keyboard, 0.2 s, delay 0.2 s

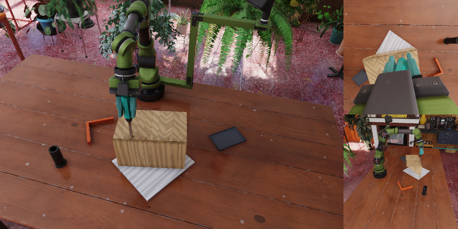R -135 574 596, -1 94 -34, -100 1 5, 32. Camera 887, 2 70 72, 100 -2 0

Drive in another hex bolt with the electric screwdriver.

> f2 x32
